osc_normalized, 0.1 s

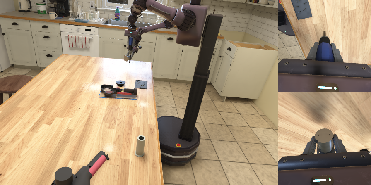R 611 -164 88, 19 44 -88, -91 41 0, 45. L 499 74 288, 0 0 -100, 100 8 0, 32. Base. Camera -107 1556 725, 28 -83 -48, -93 -36 9

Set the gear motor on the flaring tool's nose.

[0.002, -0.003, -0.002, 0.004, 0.001, 0.000, 0.37, 0.002, -0.004, -0.001, 0.000, 0.000, 0.000, 1.00, -0.027, 0.075, -0.001]
